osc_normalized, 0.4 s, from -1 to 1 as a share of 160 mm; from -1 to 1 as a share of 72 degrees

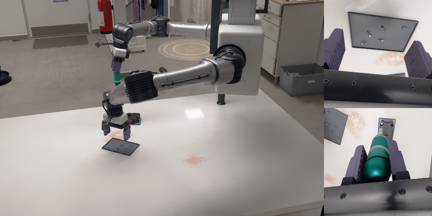R 563 -7 308, 24 10 -96, 36 -93 -1, 32. L 502 248 97, 0 -1 -100, 95 -32 0, 94. Base. Camera 62 1578 948, 16 -87 -46, -99 -17 -2

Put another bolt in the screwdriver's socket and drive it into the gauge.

[0.000, 0.000, 0.000, 0.000, 0.000, 0.000, 1.00, 0.002, 0.013, -0.034, 0.009, 0.000, 0.034, -1.00, 0.000, 0.000, 0.000]
